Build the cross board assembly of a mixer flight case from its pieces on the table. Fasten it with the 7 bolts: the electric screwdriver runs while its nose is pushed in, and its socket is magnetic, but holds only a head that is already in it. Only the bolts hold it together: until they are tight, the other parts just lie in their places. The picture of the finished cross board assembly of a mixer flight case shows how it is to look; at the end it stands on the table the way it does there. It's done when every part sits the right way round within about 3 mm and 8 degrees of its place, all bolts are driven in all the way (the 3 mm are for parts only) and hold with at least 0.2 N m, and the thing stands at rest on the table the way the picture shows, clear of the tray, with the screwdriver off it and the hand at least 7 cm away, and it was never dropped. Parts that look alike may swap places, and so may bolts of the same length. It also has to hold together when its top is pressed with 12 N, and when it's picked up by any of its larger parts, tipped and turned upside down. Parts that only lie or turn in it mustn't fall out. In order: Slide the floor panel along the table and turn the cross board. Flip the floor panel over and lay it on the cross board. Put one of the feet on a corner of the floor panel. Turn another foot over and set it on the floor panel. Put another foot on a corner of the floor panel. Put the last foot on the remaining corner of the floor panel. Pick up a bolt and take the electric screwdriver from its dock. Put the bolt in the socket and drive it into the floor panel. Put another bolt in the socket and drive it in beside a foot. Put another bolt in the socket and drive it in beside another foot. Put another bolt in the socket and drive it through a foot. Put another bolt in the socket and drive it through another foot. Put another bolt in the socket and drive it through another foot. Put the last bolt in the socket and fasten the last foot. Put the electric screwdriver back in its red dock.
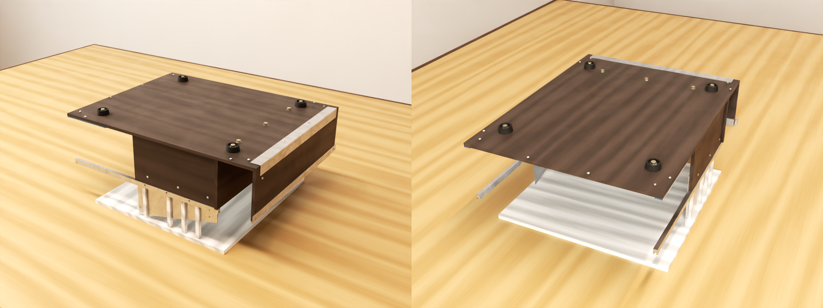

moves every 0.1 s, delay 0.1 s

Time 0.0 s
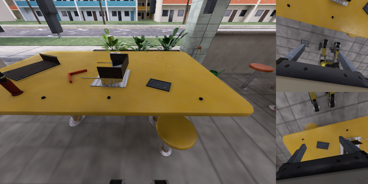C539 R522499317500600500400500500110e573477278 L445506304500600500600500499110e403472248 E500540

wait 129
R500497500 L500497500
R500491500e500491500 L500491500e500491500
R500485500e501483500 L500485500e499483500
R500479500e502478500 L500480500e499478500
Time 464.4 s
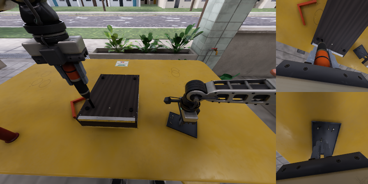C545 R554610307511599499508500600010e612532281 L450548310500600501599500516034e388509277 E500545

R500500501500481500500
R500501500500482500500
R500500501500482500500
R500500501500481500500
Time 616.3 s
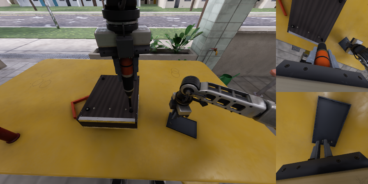C545 R548612316500600500501500400013e608558277 L491543308500600501599500516034e421490291 E500545

hold
hold
hold
hold
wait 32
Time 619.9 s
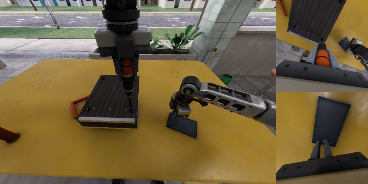C545 R548612316500600500501500400013e608558277 L491543308500600501599500516034e421490291 E500545

hold
hold
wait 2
L501500498
L502502497
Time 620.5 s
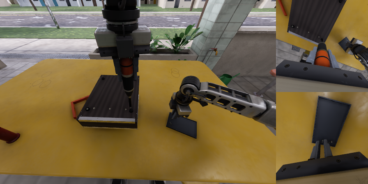C545 R548612316500600500501500400013e608558277 L491543308500600501599500516034e421490291 E500545

L502503496
L501503496
hold
L500501499
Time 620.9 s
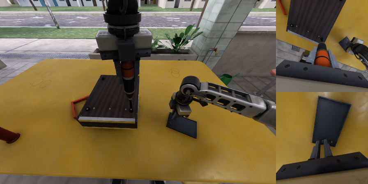C545 R548612316500600500501500400013e608558277 L492545306500600501599500516034e421490291 E500545

L500501500
L500501500
L500501501
L500501500
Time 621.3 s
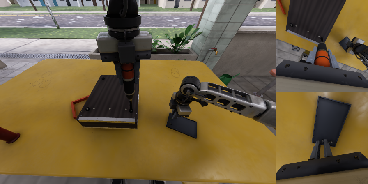C545 R548612316500600500501500400013e608558277 L492546306500600501599500516034e421490291 E500545

L500502500
L500499500
hold
hold
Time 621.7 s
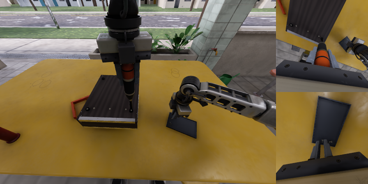C545 R548612316500600500501500400013e608558277 L492546306500600501599500516034e421490291 E500545

hold
hold
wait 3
R500501500500502500500
R499503500500505500500
